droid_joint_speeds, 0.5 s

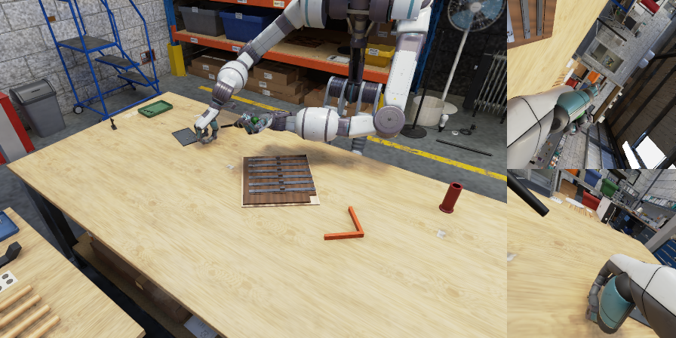R joints -1 50 2 111 20 -61 54, 535 -520 14, 4 5 -100, 86 -51 1, 0, tips 24 49 133, 28 65 135, 9 55 83. L joints 56 7 -85 90 -76 -67 -99, 636 -256 297, 43 -38 82, -89 -3 45, 0, tips 85 -117 98, 31 -55 96, 7 -48 87. Torso joints 524. Base. Camera 1591 313 844, -70 -39 -60, -47 88 -3

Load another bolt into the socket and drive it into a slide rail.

[0.13, 0.22, -0.02, -0.09, 0.57, -0.14, -0.24, 1.00, 0.000, 0.000, 0.000, 0.000, 0.000, 0.000, 0.000, 0.000, 0.000, 0.00, 0.00, 0.00, 0.00, 0.00, 0.00, 0.00, 1.00, 0.000, 0.000, 0.000, 0.000, 0.000, 0.000, 0.000, 0.000, 0.000, 0.000, 0.000, 0.000, 0.000]
